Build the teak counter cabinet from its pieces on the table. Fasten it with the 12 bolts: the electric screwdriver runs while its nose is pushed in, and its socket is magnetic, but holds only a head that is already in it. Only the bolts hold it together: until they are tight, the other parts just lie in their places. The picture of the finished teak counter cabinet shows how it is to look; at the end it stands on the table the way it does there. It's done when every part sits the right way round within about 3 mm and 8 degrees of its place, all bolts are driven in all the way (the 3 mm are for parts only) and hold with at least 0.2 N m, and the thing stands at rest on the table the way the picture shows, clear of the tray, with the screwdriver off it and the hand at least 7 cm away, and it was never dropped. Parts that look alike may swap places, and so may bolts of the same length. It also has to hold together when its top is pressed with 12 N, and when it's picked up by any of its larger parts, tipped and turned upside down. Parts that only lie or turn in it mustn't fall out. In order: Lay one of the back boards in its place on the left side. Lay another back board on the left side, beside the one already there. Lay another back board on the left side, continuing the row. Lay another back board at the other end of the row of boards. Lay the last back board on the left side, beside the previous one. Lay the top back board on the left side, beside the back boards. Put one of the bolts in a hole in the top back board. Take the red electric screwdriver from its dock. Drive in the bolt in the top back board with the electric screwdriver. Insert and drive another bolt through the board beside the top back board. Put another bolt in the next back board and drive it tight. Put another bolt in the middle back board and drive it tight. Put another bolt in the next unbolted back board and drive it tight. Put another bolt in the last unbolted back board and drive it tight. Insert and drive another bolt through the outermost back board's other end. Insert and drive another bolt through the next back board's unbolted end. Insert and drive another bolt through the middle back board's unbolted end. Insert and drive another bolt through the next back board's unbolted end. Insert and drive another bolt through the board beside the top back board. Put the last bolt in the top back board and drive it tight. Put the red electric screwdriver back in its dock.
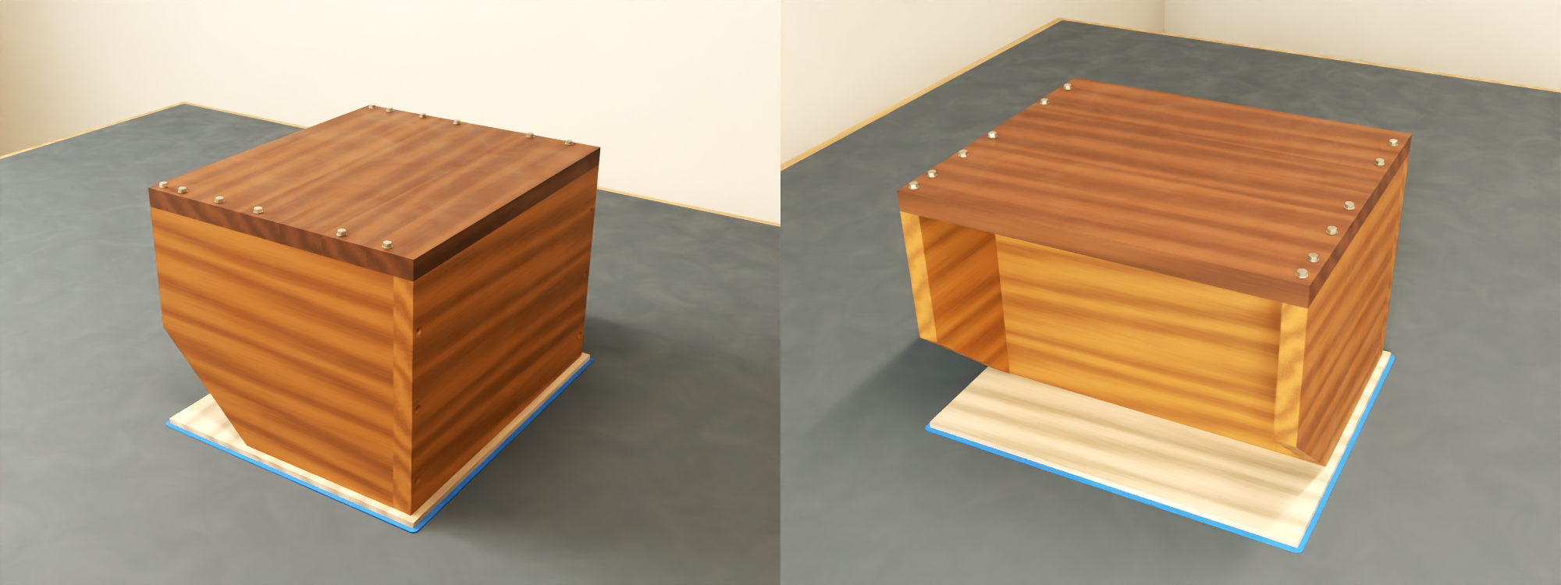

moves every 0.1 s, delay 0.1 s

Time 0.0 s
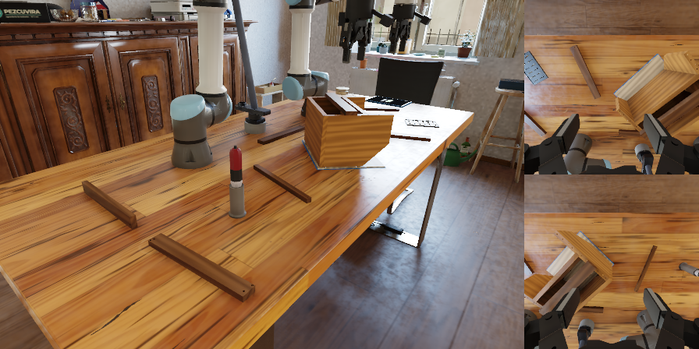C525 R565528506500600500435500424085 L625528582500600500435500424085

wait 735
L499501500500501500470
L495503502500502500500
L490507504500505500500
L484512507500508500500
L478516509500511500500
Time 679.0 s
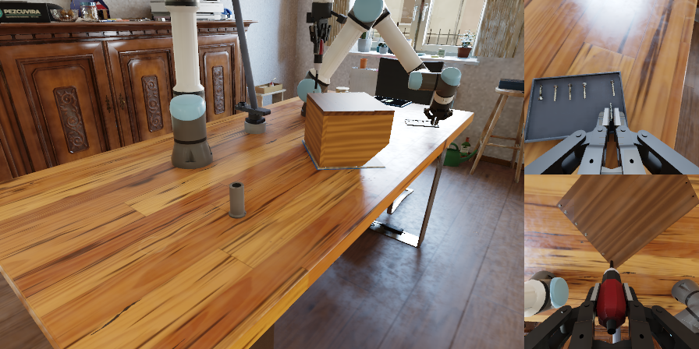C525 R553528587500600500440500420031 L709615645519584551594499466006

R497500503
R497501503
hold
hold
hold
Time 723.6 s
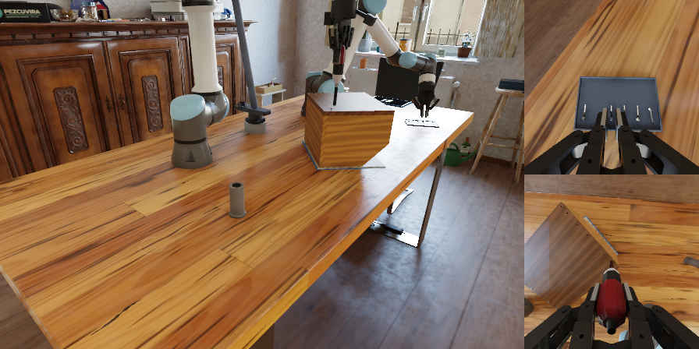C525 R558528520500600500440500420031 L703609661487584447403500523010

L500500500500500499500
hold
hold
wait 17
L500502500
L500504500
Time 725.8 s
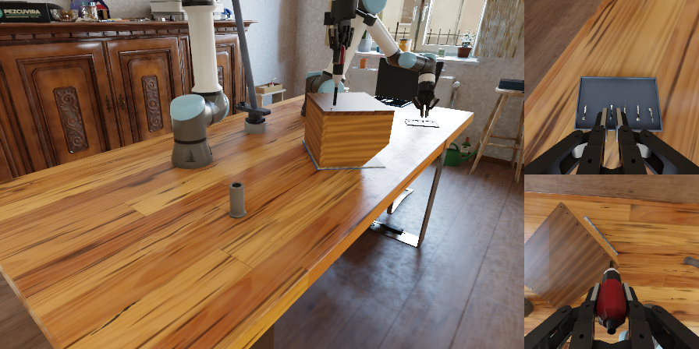C525 R558528520500600500440500420031 L703609661488584447403501523010

L500505500500501500500
L500505500
L500506500
L501506501
L501505501500501500500
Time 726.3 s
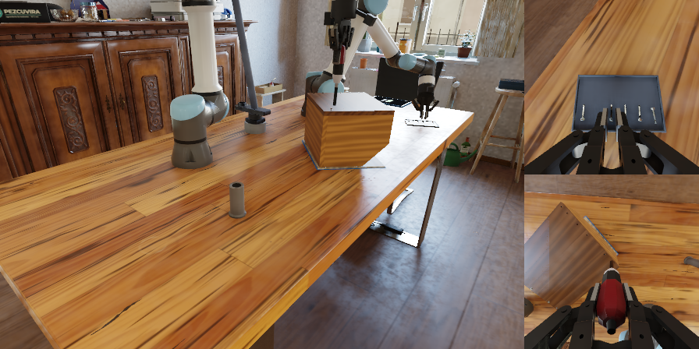C525 R558528520500600500440500420031 L703612661488584448403500524010

L500504501
L500504500
L500504500
L500503500
L500503500
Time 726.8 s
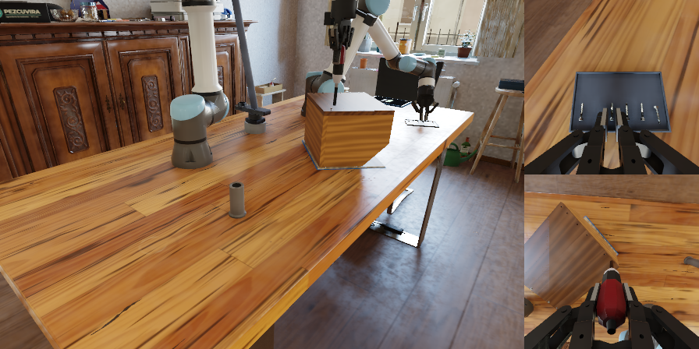C525 R558528520500600500440500420031 L703614661487584448403500525010

L500503500
L500500500
hold
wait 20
L500500500500500500490
hold
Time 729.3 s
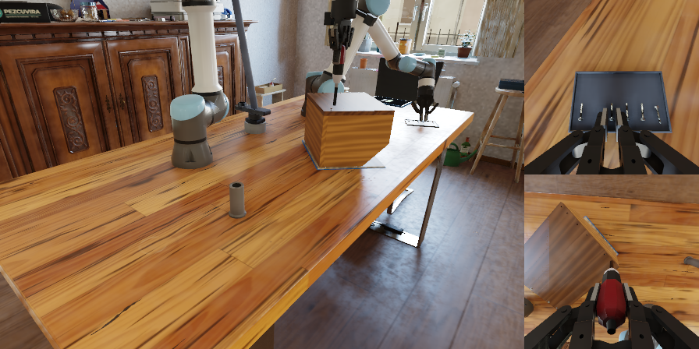C525 R558528520500600500440500420031 L703615661487584448403500525010

hold
hold
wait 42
R499499500
R497500501
R496501502
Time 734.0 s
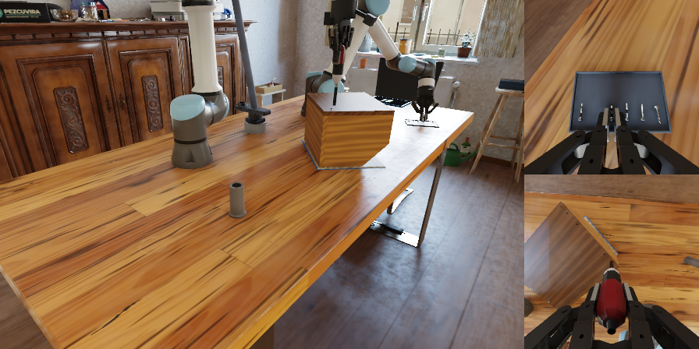C525 R557528520500600500440500420031 L703615661487584448403500525006

R495501502
R496500502
hold
hold
hold
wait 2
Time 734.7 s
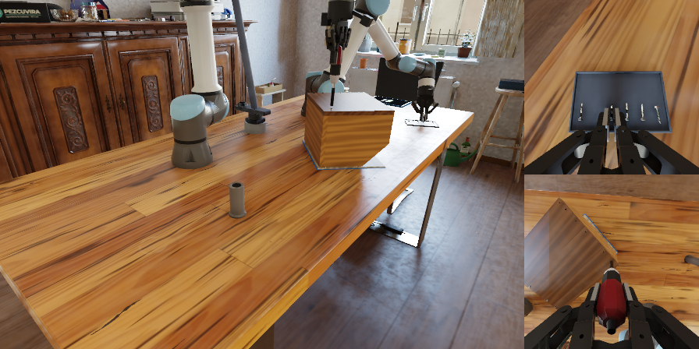C525 R556528521500600500440500420031 L703615661487584448403500525006

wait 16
R500500500
R500501500
R500503500
R500504500
R500504500
R500504500
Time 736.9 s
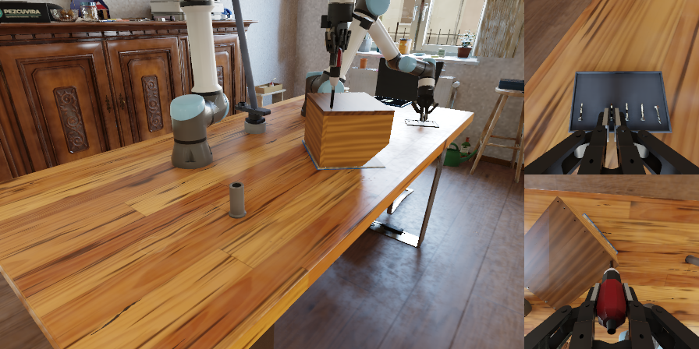C525 R556530521500600500440500420031 L703615661487584448403500525006

R500505500
hold
hold
hold
R500504500
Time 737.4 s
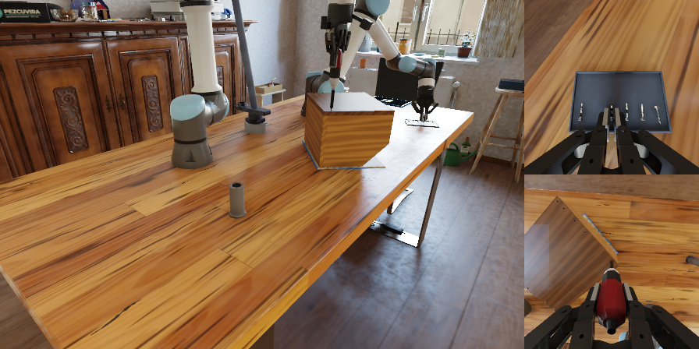C525 R556530521500600500440500420031 L703615661487584448403500525006

R500504500500501500500
hold
R500503500
R500504500
hold
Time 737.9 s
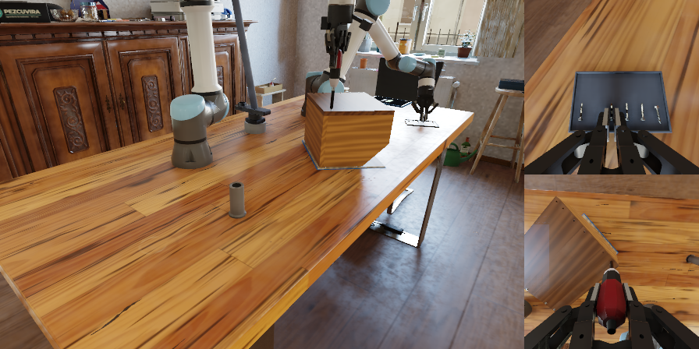C525 R556531521500600500439500420031 L703615661487584448403500525006

hold
R500504500
hold
hold
hold
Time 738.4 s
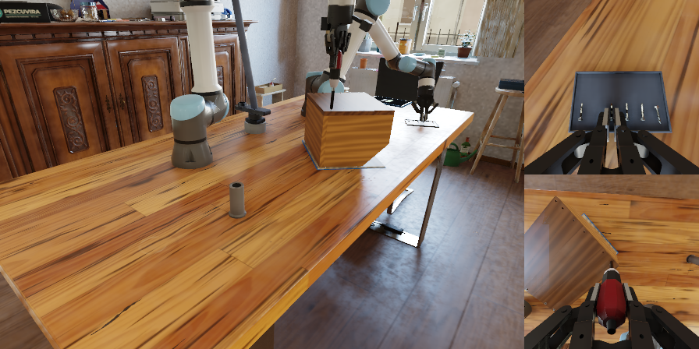C525 R556531521500600500439500420031 L703615661487584448403500525006

R500504500
hold
hold
hold
R500504500
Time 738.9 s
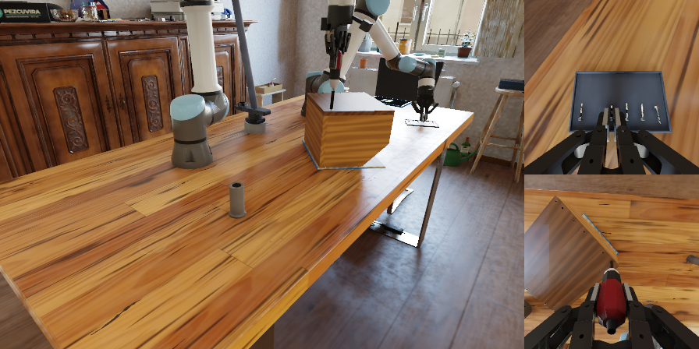C525 R556532521500600500439500420031 L703615661487584448403500525006

hold
R500504500
R500504500500501500500
hold
hold
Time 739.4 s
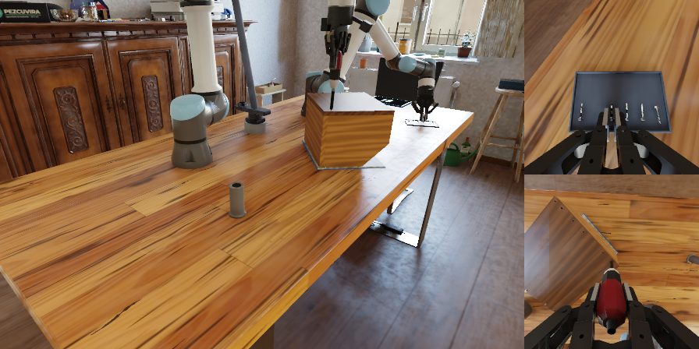C525 R556532521500600500439500421031 L703615661487584448403500525006

hold
hold
R500504500
hold
hold
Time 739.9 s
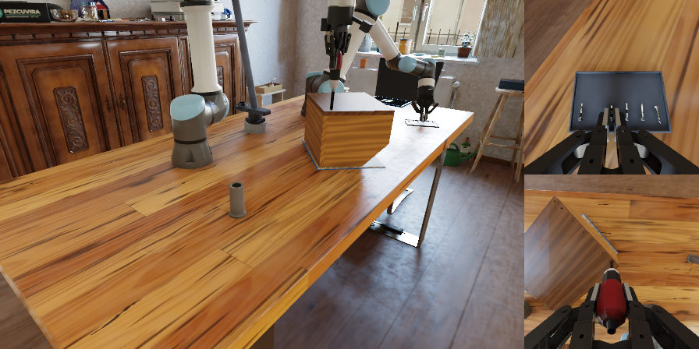C525 R556532521500600500439500421031 L703615661487584448403500525006

hold
hold
R500504500
hold
hold
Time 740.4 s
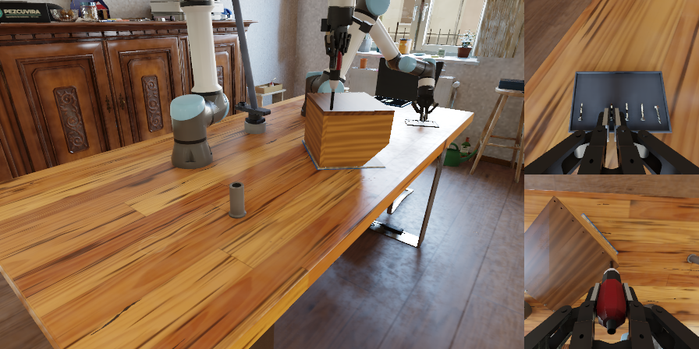C525 R556532521500600500439500421031 L703615661487584448403500525006

hold
hold
hold
R500504500
R500504500500501500500
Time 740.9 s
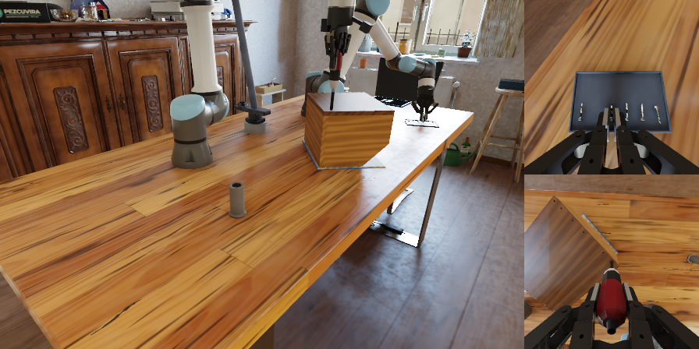C525 R556532521500600500439500421031 L703615661487584448403500525006

hold
hold
hold
hold
hold
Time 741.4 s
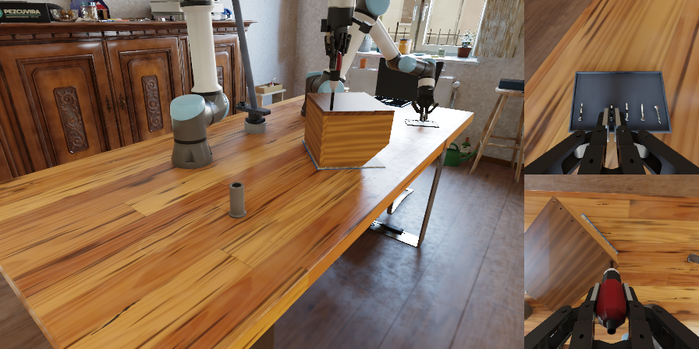C525 R556533521500600500438500422031 L703615661487584448403500525006

R500504500
hold
hold
hold
hold
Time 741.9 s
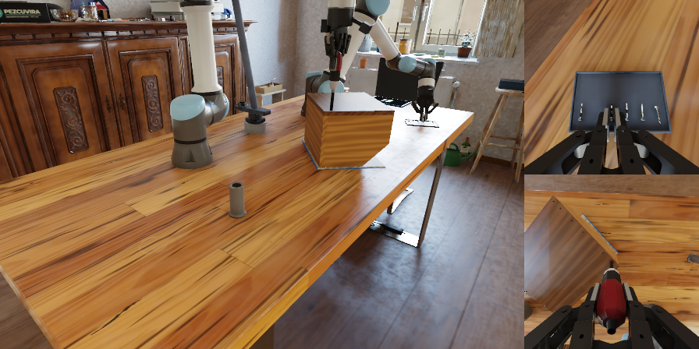C525 R556533521500600500438500421031 L703615661487584448403500525006

R500499500
hold
hold
hold
hold
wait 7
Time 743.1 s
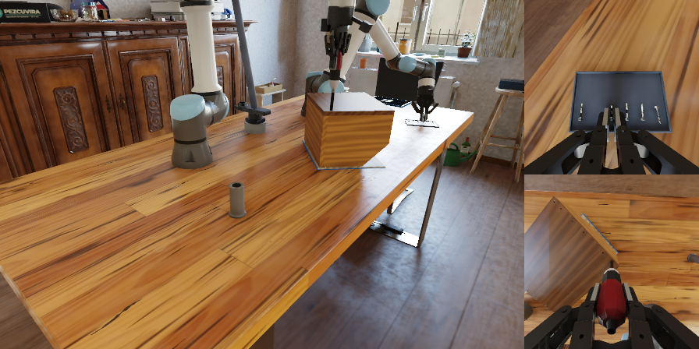C525 R556532521500600500438500422031 L703615661487584448403500525006

hold
hold
hold
hold
hold
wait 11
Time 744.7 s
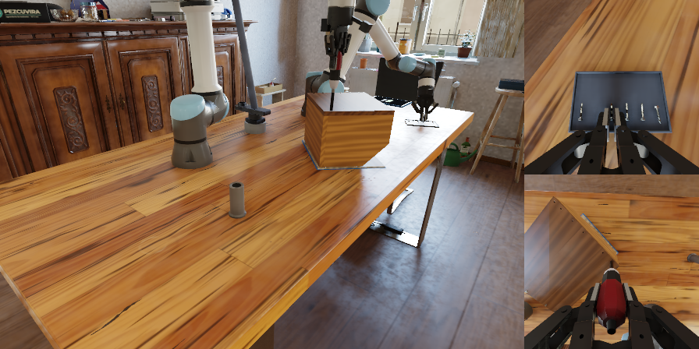C525 R556532521500600500438500422031 L703615661487584448403500525006

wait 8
R500500500500499500500 L500498500
R500498500 L500495499
R500493499500499500500 L497489496500501499500
R499486497 L493485493501501498500
R497483491 L488480488502502497500
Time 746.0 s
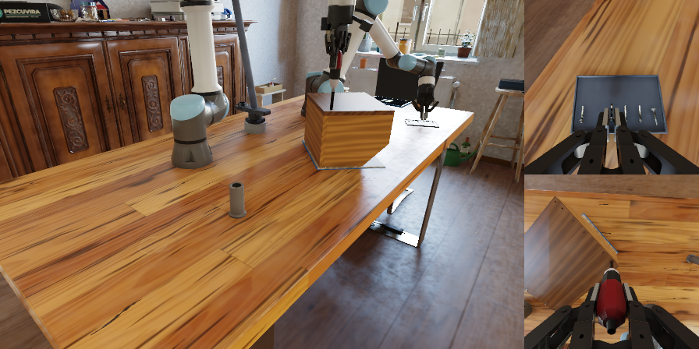C525 R556531521500600500439500421031 L702612661487584448403501525006

R496484484 L483476483503503496500
R493486473 L478473477504504494500
R491487464 L473473472504504493500
R489489456 L470473469504505493500
R487491451 L469473469504505493500
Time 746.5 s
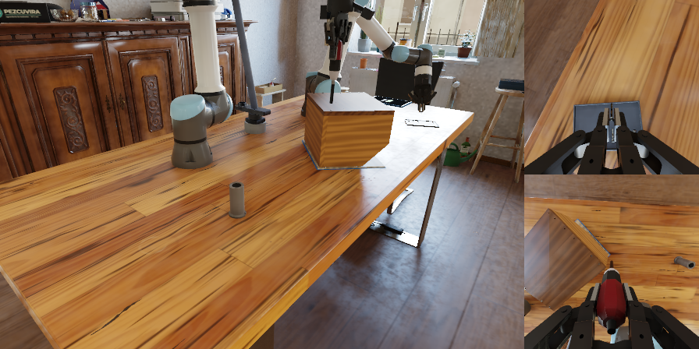C525 R552523508500600501439501421031 L691598649494589454406510531006

R486492450 L471473469504505492500
R487492451499499500500 L472473468504505492500
R488492453 L473473469505505493500
R487493453 L472471469505506493500
R488495458500500500500 L470471468505506493500
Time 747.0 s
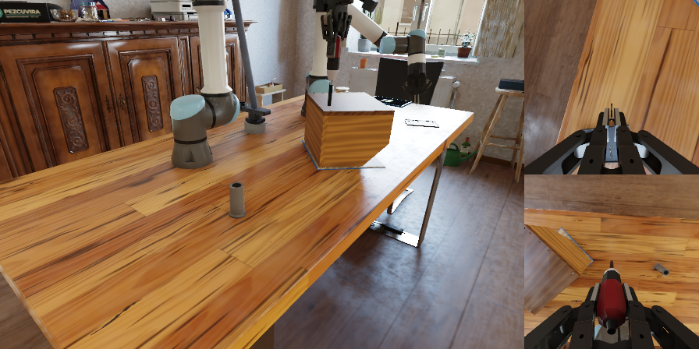C525 R545519481500600500440500420031 L675583632503592462411520541006

R490496466 L470473469505505493500
R493497475499499500500 L471471468505505493500
R496498484 L472470468505506493500
R498498492 L473471469506506494500
L472471469506506494500
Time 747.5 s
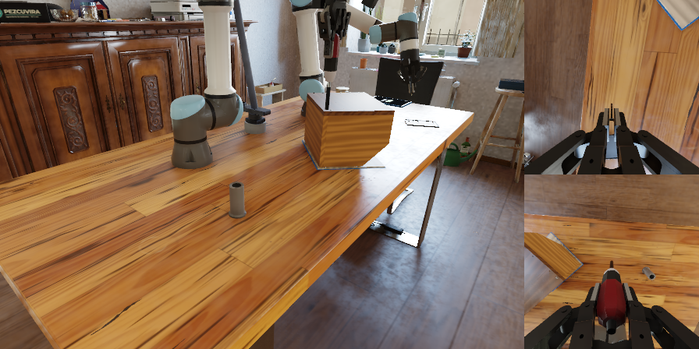C525 R541517467501600500441500419031 L661569617512595470418527551006

L470474470506506494500
R500499500 L469477470505505493500
L468482468505505494500
L468487466506506494500
L467492465507506495500
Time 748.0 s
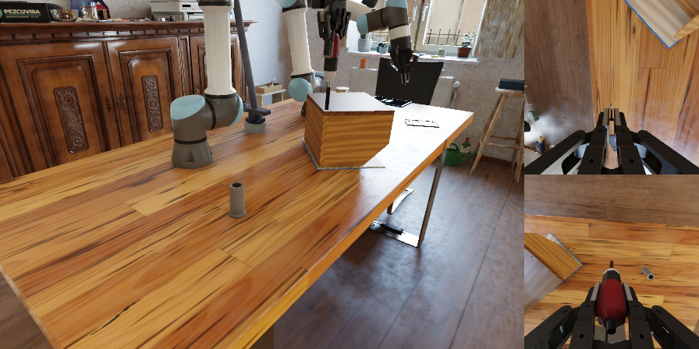C525 R541517466500600500441500419031 L643555598522595480428530563006

L465495464507506495500
L465498465507505495500
L465500465506505495500
L465500464506506495500
L464499463507506495500
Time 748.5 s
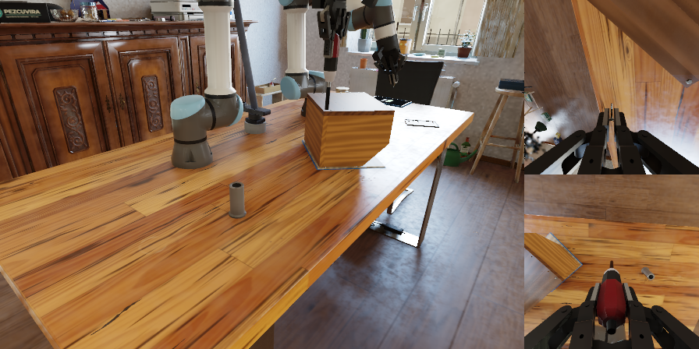C525 R541517466500600500441500419031 L626553581529595489437528573006

L465500462507505495500
L465501462507505495500
L465501464507506495500
L464501465507506495500
L464501465508505496500
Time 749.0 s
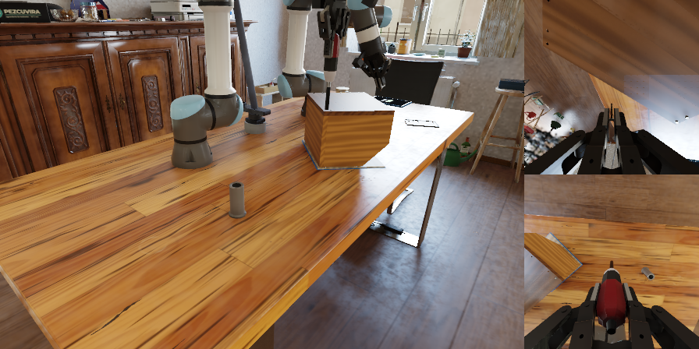C525 R541517466500600500441500419031 L607553561538592498448523582006

L466500465508505496500
L465499464508505496500
L465500465508505497500
L463500466508505497500
L462500465508505497500
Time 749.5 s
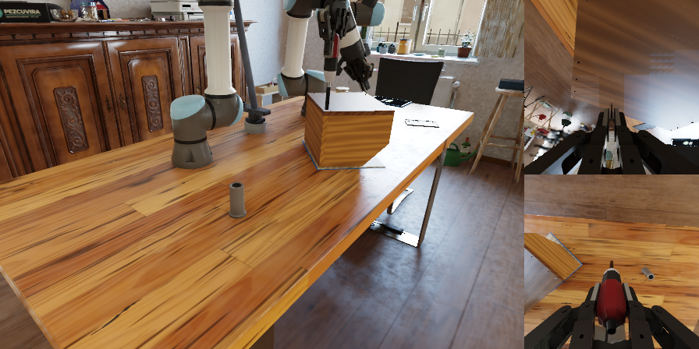C525 R541517466500600500441500419031 L585553540546588509459513590006

L463501467508505497500
L466503471508504497500
L472507477506503497500
L480510482505502498500
L488512488503501499500
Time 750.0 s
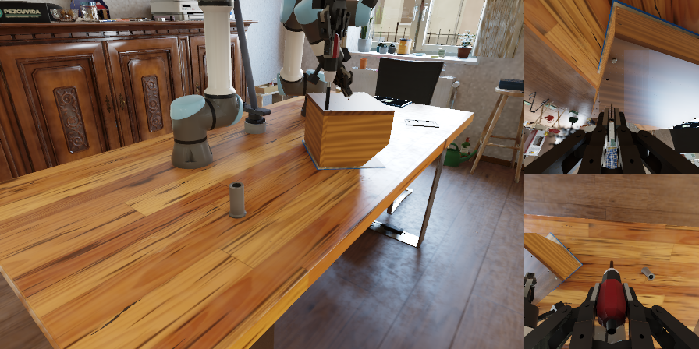C525 R541517466500600500441500419031 L568554526552584516466504594006

L494511493501501500500
L497509497500501500500
L499507499
L500505500
hold
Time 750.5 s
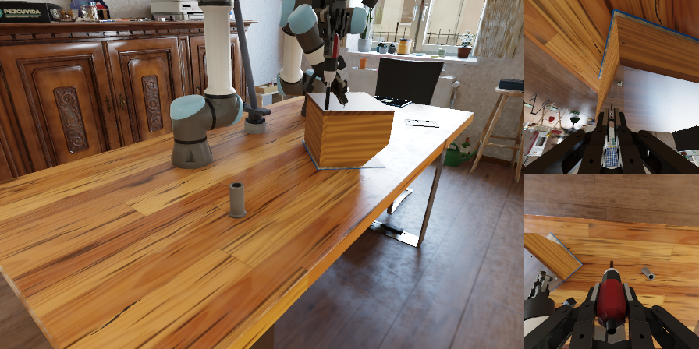C525 R541517466501600500441500420031 L564560522553583518467501594006

hold
hold
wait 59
L499500500501500500500
L497501499
L496503498501500500500
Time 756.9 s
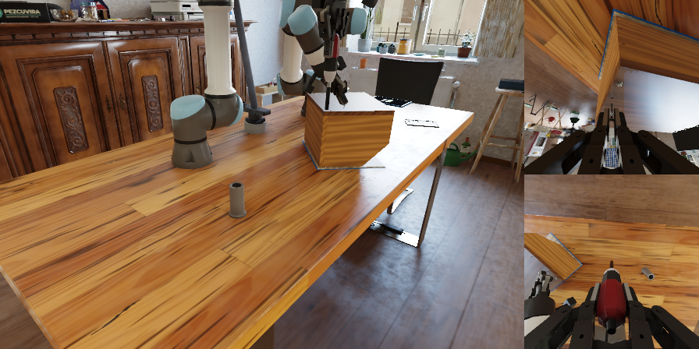C525 R541517466500600500441500419031 L564560522553583518467501595006

L496503499
L497502500
L498502500
L500502500
L501502500
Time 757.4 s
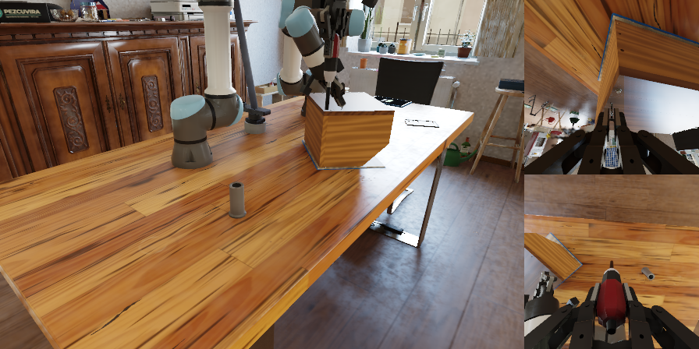C525 R541517466500600500441500419031 L563561521553583518467500595006

L500502500
L500502500
L500503500
L500500500
hold
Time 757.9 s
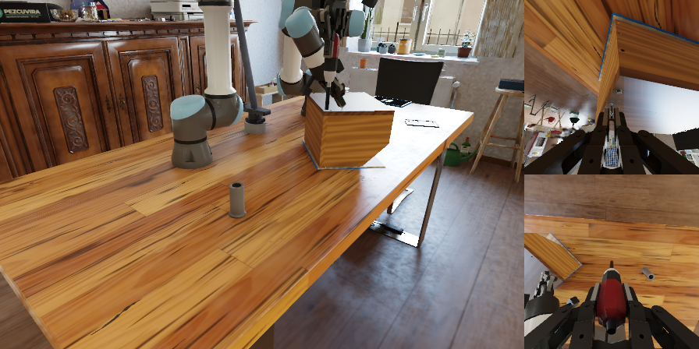C525 R541517466501600500441500419031 L563561521553582518467500595006

hold
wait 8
L500501500
L500503500
L501504500
L502503500
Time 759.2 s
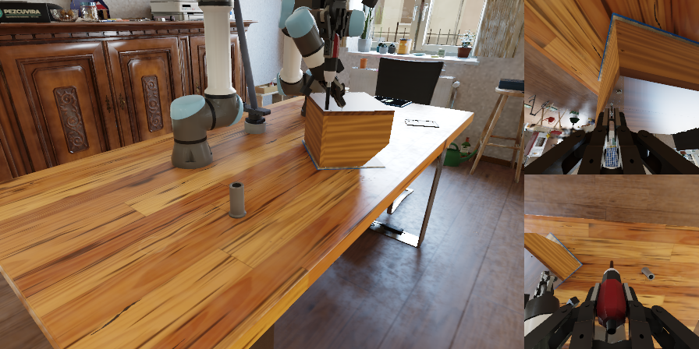C525 R541517466501600500441500419031 L563561521553583518467500595006

L503503500
L503503501
hold
hold
L501502500502500495500
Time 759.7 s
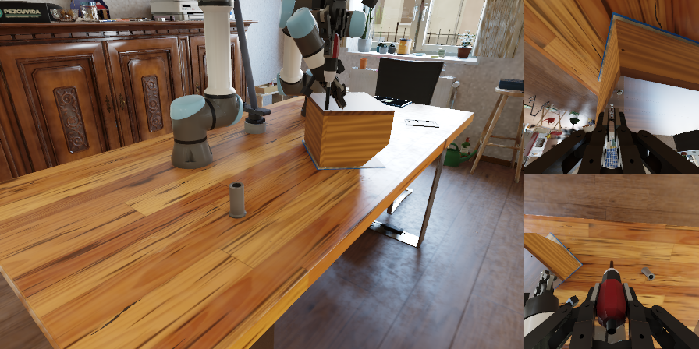C525 R541517466501600500441500419031 L563562521553583518467500595006

L500503500503500490500
L499503500504500487500
L499502500505500487500
L498502499506500486500
L498502499505499485500
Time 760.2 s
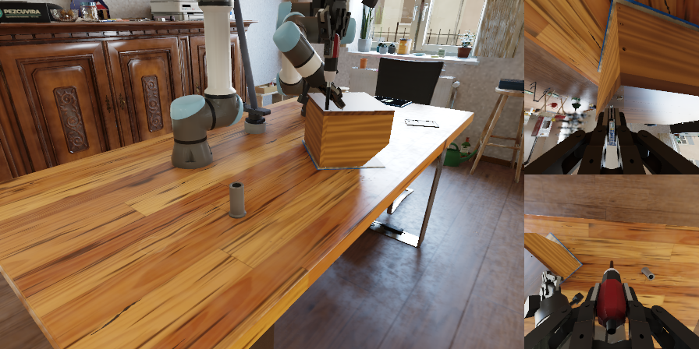C525 R541517466500600500441500419031 L562563521567571523468500595006

L499501499503499490500
L500501499502500496500
hold
hold
hold
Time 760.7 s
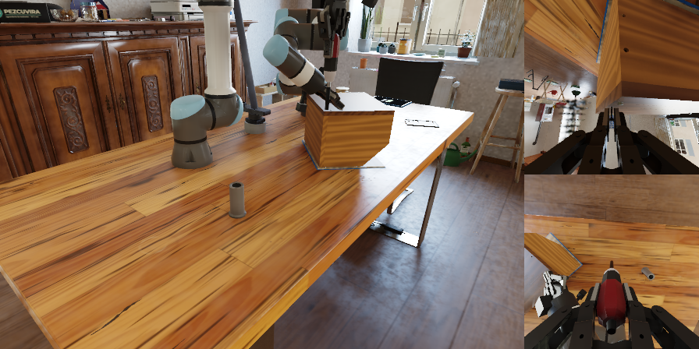C525 R541517466501600500441500419031 L562564521575561526467500594006

hold
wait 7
L501499500500500500514
L501499500500500500507
hold
hold
